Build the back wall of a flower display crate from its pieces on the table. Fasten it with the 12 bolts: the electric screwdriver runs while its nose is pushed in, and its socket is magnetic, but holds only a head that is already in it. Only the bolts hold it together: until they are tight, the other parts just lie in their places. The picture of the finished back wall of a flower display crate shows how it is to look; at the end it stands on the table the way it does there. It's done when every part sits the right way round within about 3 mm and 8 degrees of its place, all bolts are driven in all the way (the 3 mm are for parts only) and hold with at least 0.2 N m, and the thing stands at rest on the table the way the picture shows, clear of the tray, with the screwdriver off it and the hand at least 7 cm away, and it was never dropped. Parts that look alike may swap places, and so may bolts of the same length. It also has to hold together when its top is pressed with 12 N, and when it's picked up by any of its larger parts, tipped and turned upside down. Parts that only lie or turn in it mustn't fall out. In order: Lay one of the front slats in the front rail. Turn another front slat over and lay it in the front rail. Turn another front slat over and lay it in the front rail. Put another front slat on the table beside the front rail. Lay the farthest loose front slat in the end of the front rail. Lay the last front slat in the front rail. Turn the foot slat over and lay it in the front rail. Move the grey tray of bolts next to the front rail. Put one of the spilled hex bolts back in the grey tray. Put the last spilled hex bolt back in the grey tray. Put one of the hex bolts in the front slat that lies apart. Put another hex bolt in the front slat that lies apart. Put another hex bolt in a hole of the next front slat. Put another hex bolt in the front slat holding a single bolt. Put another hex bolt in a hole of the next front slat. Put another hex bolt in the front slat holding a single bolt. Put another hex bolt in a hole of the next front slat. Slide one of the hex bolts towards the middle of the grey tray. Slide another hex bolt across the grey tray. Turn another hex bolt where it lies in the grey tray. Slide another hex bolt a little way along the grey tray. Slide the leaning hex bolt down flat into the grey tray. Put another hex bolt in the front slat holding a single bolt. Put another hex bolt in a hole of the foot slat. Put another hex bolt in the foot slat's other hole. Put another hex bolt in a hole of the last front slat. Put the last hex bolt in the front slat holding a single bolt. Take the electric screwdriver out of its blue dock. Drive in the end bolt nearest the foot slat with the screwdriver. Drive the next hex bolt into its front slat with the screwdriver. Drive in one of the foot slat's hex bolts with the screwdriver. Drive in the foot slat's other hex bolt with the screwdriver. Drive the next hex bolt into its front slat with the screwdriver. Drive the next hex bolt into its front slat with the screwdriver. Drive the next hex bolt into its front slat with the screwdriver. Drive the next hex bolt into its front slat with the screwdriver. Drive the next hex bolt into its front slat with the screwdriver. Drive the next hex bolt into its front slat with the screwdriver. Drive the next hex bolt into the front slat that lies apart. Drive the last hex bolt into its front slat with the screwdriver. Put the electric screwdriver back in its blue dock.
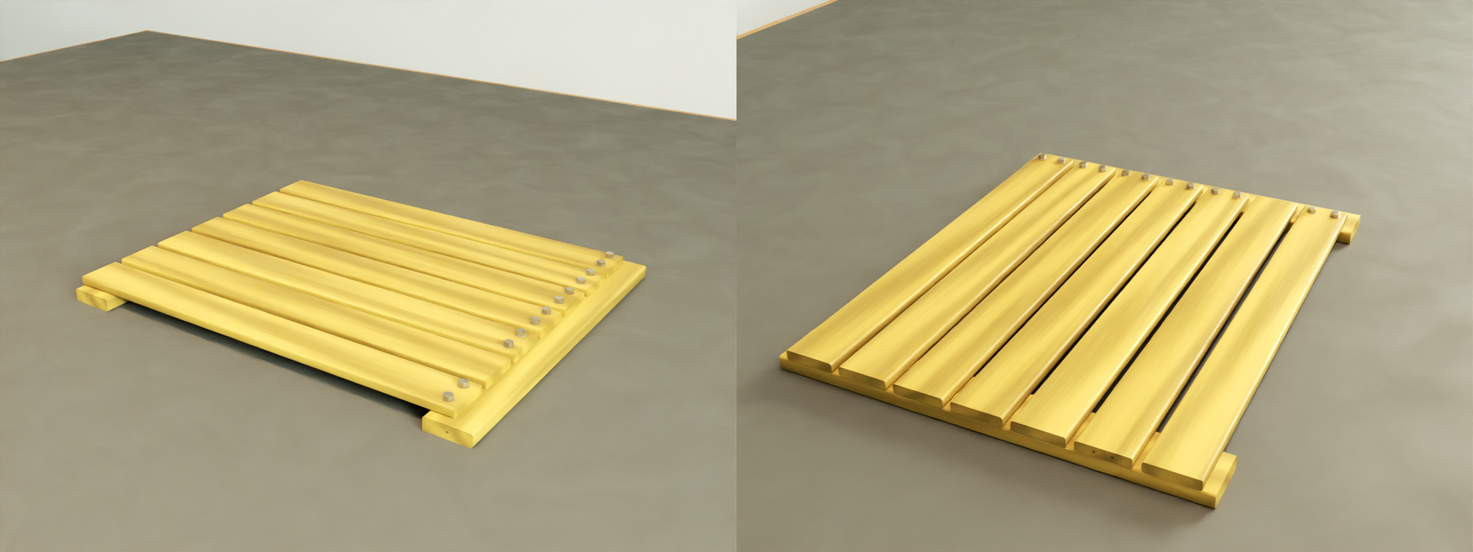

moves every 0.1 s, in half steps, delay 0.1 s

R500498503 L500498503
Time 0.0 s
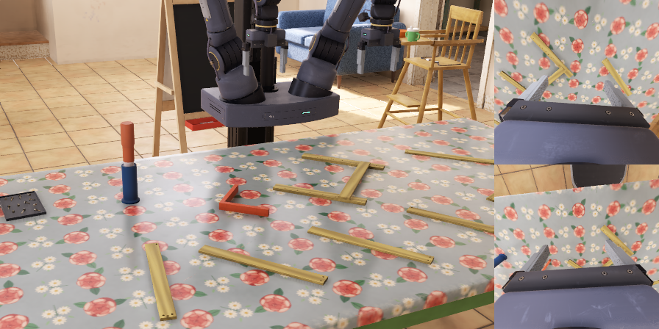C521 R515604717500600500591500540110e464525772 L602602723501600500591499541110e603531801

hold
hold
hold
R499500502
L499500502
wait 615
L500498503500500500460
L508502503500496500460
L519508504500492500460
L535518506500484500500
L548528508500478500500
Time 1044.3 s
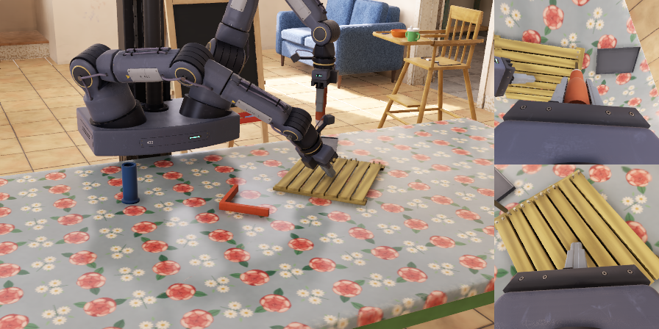C521 R565666670551576540562500422000e466585655 L559630713501600501532498595034e511517744

L497504500
L496508502
L497508500
L497508500
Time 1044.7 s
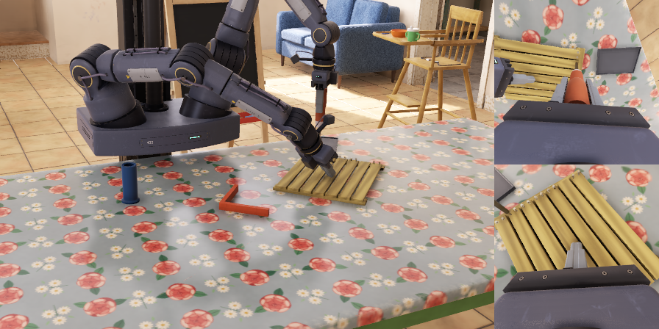C521 R565666670551576540562500422000e466585655 L559631713501600501532498595034e512517742

L499510502
hold
hold
L496504502
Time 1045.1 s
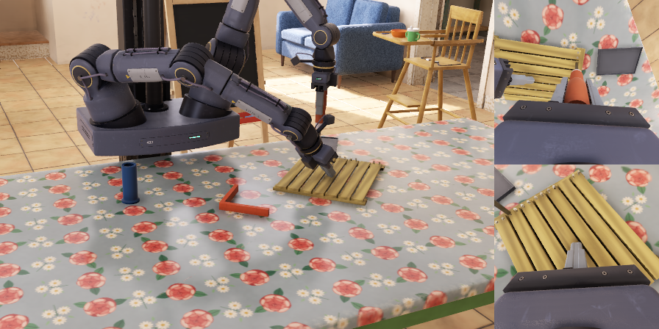C521 R565666670551576540562500422000e466585655 L559633713500600501532499595034e512518740

hold
L497506500
L497506500
hold
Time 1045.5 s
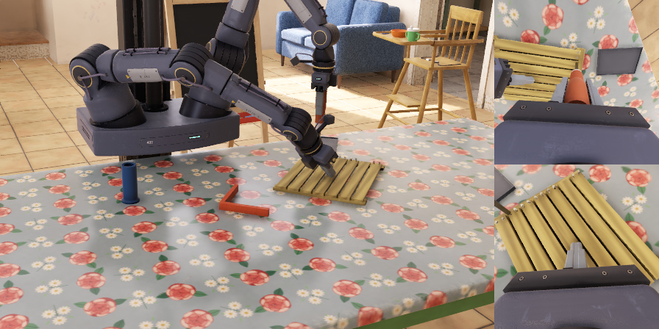C521 R565666670551576540562499422000e466585655 L559633713500600501532499595034e512518740

L496506502
hold
hold
L497506500
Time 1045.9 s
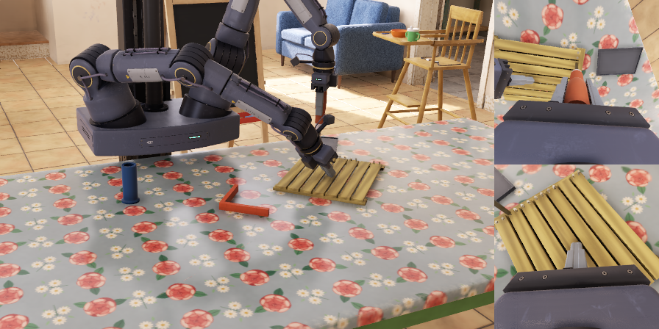C521 R565666670551576540562499422000e466585655 L559633713501600501532499595034e512518740

hold
hold
hold
hold
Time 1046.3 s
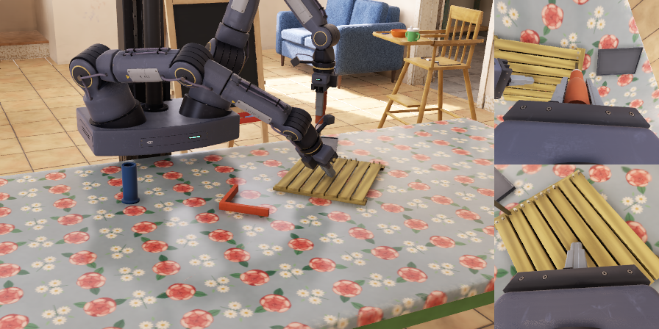C521 R565666670551576540562500422000e466586655 L559633713500600502532498595034e513518739

Le507504508
hold
L498506503
hold
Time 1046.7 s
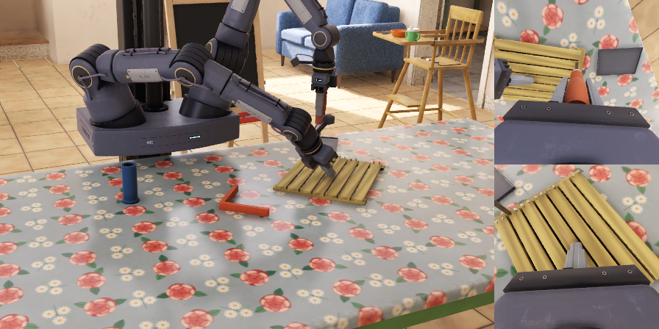C521 R565666670551576540562500422000e466586655 L559633713500600502532498595034e513518741

L496506502
hold
L496508502
hold
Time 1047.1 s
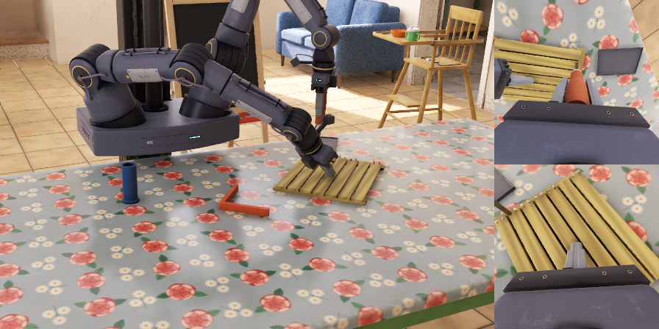C521 R565666670551576540562500422000e466586655 L559633713500600501532499595034e513518741

hold
hold
hold
hold
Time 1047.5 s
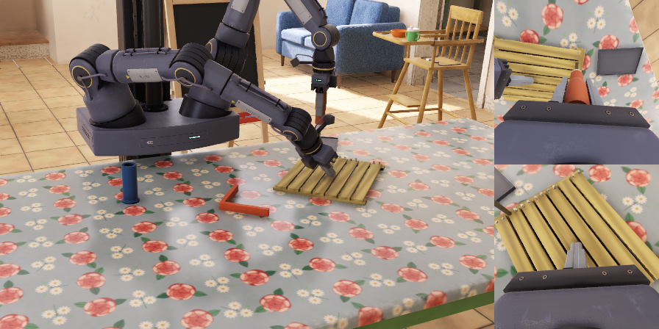C521 R565666670551576540562499422000e466586655 L559634713500600501532499595034e513518741

hold
hold
hold
hold
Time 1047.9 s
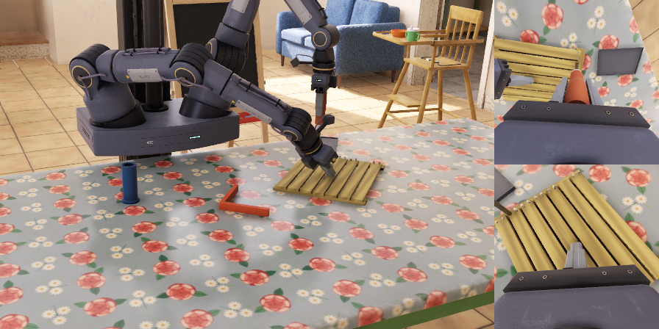C521 R565666670551576540562500422000e466586655 L559634713500600501532499595034e513518741

L496508502
hold
hold
hold
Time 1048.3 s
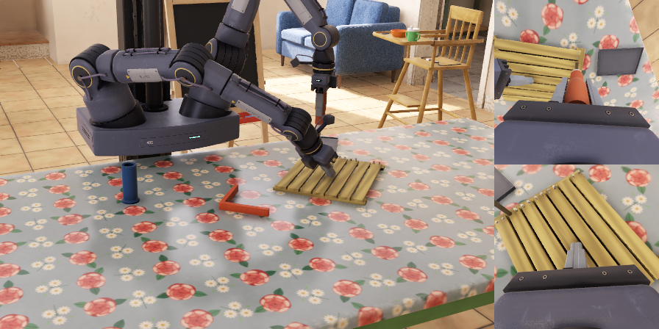C521 R565666670551576540562499422000e466586655 L559634713500600501531499595034e513518741

hold
hold
hold
hold
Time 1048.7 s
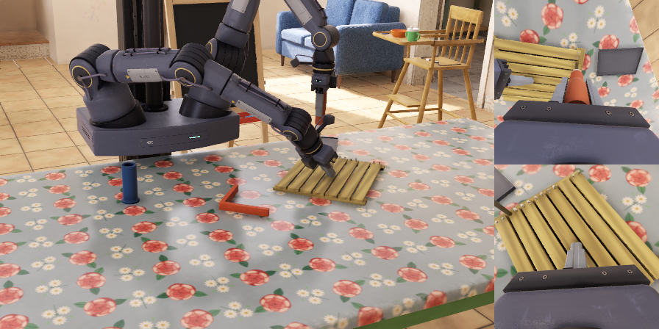C521 R565666670551576540562500422000e466586655 L559634713500600501532499595034e513518740

L496508502
hold
hold
hold
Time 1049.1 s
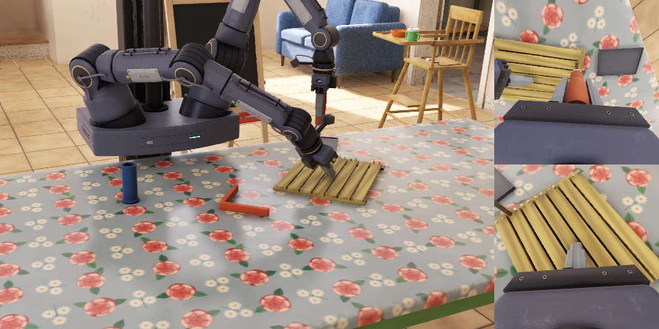C521 R565666670551576540562499422000e466586655 L559634713500600501531499595034e513518740

hold
hold
hold
L497508500
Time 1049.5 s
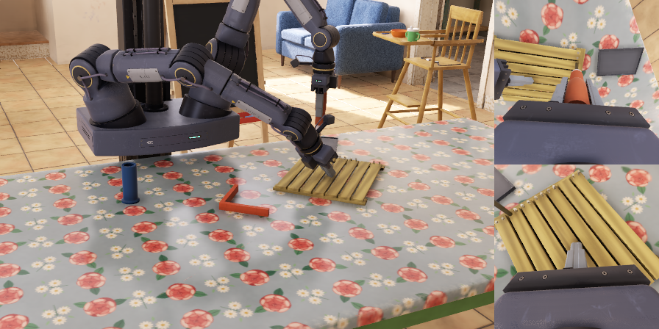C521 R565666670551576540562499422000e466586655 L559634713500600501531499595034e513518740

hold
hold
L496508502
hold
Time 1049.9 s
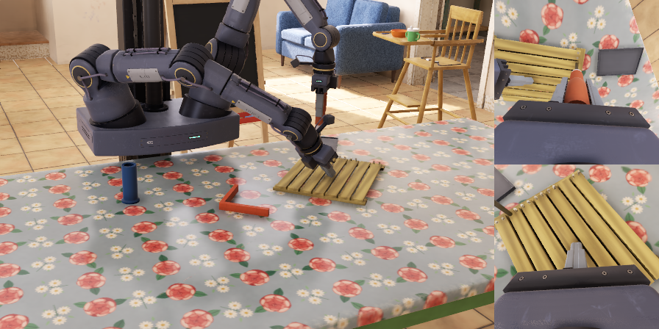C521 R565666670551576540562499422000e466586655 L559634713500600502531498595034e514518740

hold
hold
Le508504509
hold
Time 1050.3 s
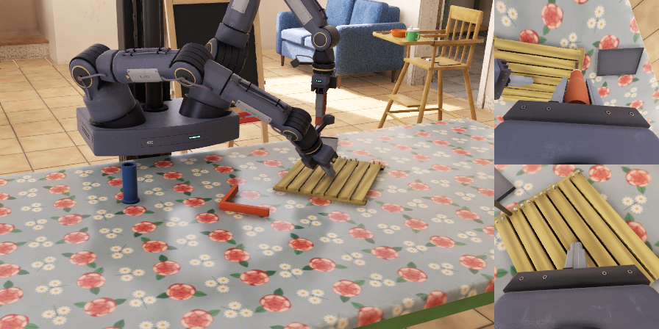C521 R565666670551576540562499422000e466586655 L559634713500600501531499595034e514518740

hold
hold
hold
hold
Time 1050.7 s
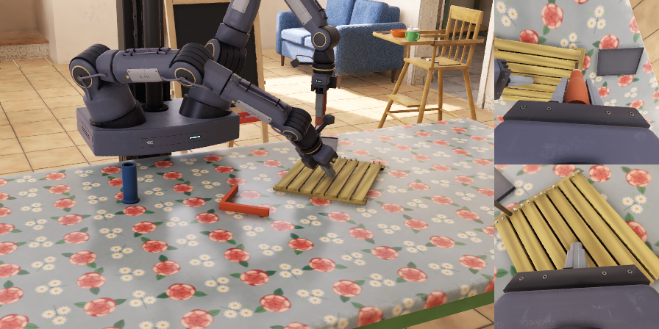C521 R565666670551576540562499422000e466586655 L559634713500600501532499595034e514518742

hold
hold
hold
hold
hold
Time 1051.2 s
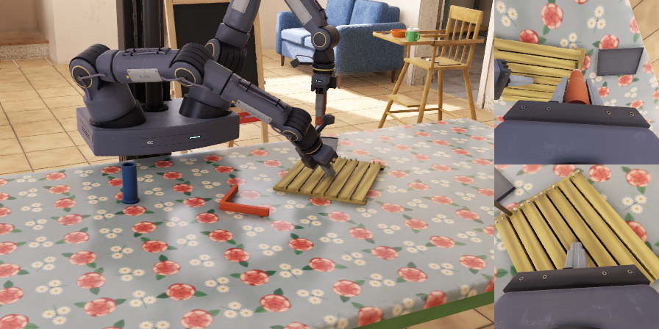C521 R565666670551576540562499422000e466586655 L559634713500600501532498595034e514518742

hold
hold
hold
hold
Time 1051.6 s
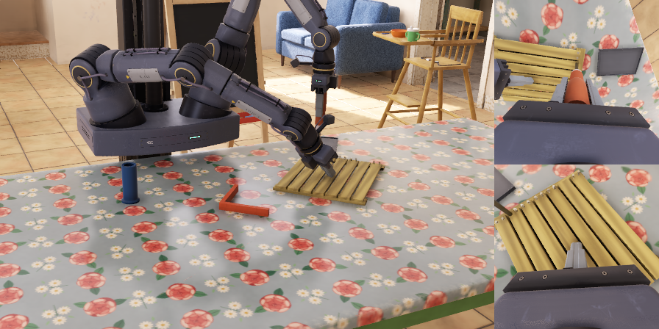C521 R565666670551576540562499422000e466586655 L559634713500600501532498595034e514518742

hold
hold
hold
hold
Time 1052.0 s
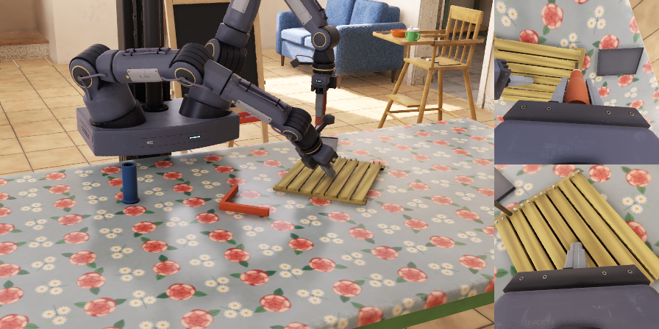C521 R565666670551576540562499422000e466586655 L559634713500600501532498595034e514518742

hold
hold
hold
hold
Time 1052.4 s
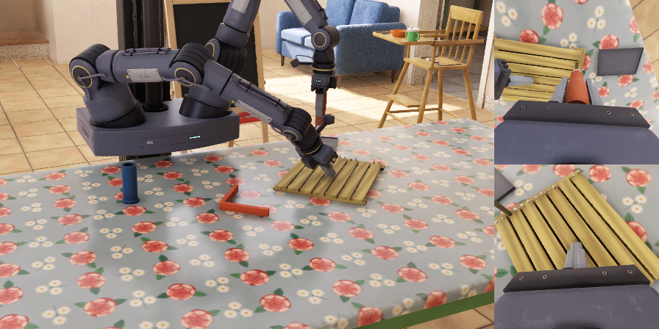C521 R565666670551576540562499422000e466586655 L559634713500600501532498595034e514518742

hold
hold
hold
hold
hold
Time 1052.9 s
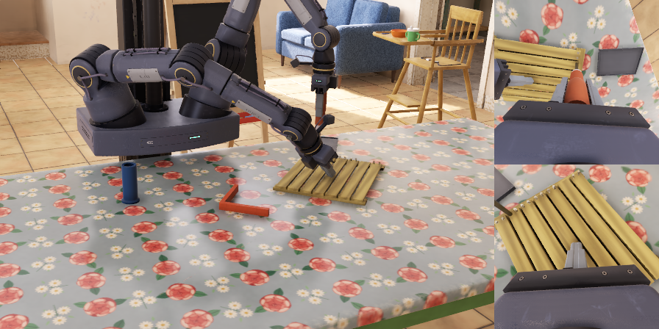C521 R565666670551576540562499422000e466586655 L559634713500600501532498595034e514518742

hold
hold
hold
hold
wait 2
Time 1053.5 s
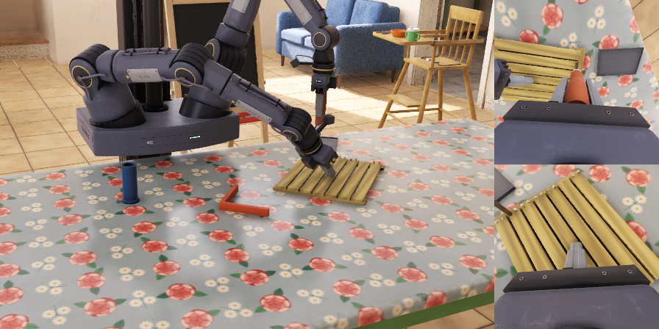C521 R565666670551576540562499422000e466586655 L559634713500600501532498595034e514518742

hold
hold
hold
hold
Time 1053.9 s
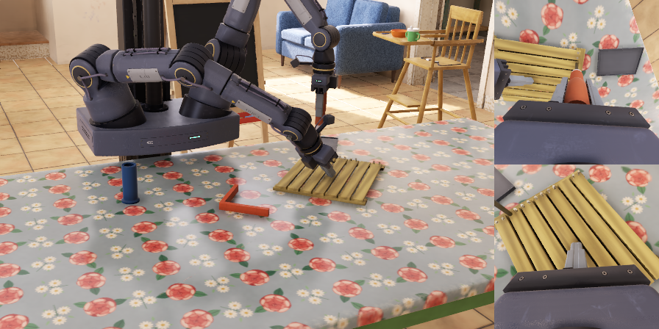C521 R565666670551576540562499422000e466586655 L559634713500600501532498595034e514518742

hold
hold
hold
hold
hold
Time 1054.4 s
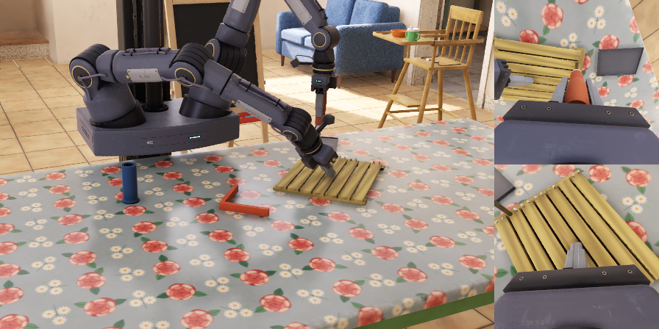C521 R565666670551576540562499422000e466586655 L559634713500600501532498595034e514518742

hold
hold
hold
hold
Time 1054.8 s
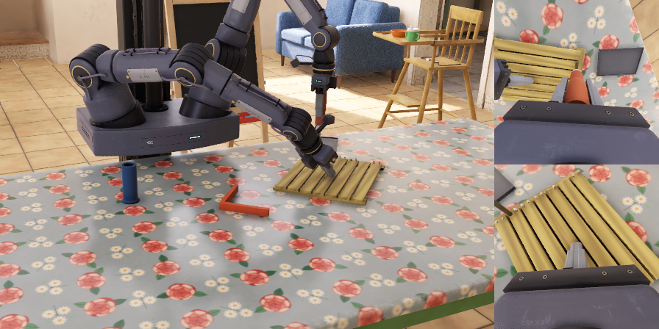C521 R565666670551576540562499422000e466586655 L559634713500600501532498595034e514518742

hold
hold
hold
hold
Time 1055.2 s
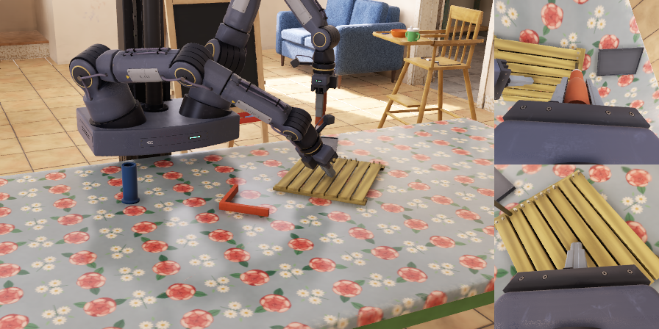C521 R565666670551576540562499422000e466586655 L559634713500600501532498595034e514518742

hold
hold
hold
hold
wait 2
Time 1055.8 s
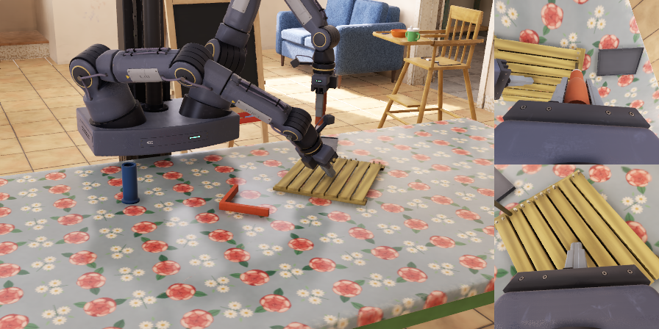C521 R565666670551576540562499422000e466586655 L559634713500600501532498595034e514518742

hold
hold
hold
hold
